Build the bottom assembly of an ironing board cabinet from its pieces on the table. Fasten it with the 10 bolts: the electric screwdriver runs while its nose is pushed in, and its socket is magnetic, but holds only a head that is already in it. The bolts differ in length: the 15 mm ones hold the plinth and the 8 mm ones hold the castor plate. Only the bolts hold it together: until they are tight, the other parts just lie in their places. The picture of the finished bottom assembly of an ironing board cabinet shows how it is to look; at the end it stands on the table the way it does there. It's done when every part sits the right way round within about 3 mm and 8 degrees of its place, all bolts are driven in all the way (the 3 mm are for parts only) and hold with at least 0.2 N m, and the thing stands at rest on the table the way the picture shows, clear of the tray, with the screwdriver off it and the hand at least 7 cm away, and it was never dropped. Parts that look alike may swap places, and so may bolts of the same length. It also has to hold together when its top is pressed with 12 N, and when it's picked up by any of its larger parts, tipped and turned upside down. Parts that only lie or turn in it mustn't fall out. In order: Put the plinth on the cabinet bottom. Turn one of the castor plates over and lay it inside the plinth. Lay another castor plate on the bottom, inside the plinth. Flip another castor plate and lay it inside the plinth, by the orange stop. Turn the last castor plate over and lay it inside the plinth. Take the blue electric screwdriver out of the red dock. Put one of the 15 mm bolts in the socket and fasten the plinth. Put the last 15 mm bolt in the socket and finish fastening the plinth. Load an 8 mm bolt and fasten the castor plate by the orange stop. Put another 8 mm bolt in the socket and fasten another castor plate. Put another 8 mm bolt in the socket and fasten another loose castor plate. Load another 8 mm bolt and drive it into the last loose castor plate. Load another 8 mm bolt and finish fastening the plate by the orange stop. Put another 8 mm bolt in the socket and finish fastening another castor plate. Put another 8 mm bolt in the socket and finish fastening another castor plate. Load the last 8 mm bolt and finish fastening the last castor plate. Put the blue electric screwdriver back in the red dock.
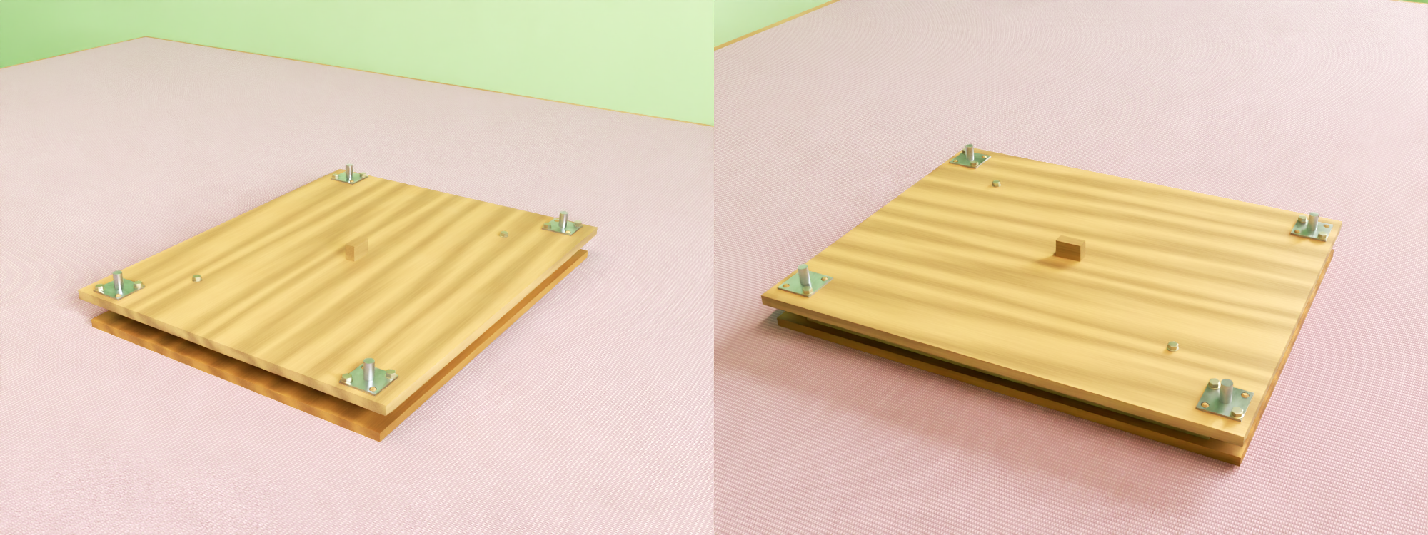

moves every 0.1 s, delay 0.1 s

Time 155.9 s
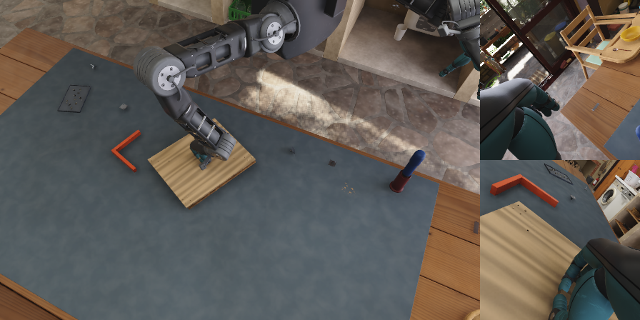C557 R461787436498600503431496573000t519538606i519557607m507545563r490543556e449658416 L654690437500600500430500571096t515512623i521394624m504394625r487393622e671695520

R504501500500498500500
R504501500
R504501500
hold
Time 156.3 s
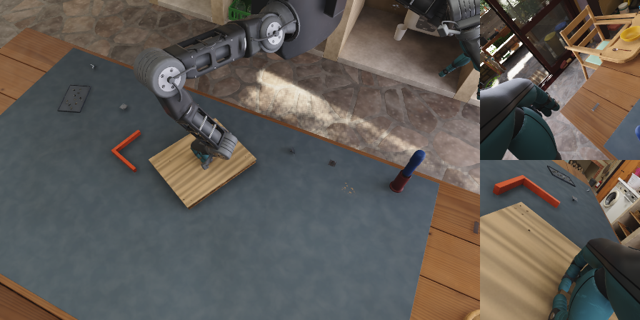C557 R462787436497600503429496571000t519538606i519557607m507545563r490543556e449659416 L654690437500600500430500571096t515512623i521394624m504394625r487393622e671695520

hold
hold
hold
hold
hold
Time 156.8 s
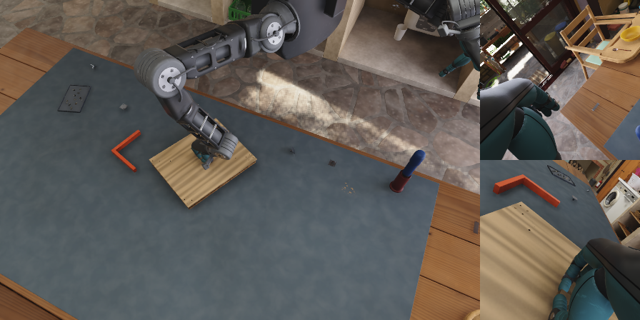C557 R463787436498600503429496571000t519538606i519557607m507545563r490543556e449659416 L654690437500600500430500571096t515512623i521394624m504394625r487393622e671695520

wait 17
R502500500
R502500500500499500500
R502500500
hold
hold
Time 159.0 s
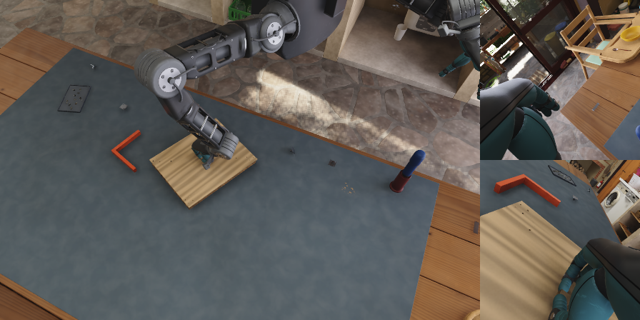C557 R463787436498600503429496570000t519538606i519557607m507545563r490543556e449659416 L654690437500600500430500571096t515512623i521394624m504394625r487393622e671695520

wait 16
Rt500515491
hold
hold
hold
hold
hold
R501500499
hold
R500501499500499500500
hold
hold
Rt500515491i503485490
hold
hold
hold
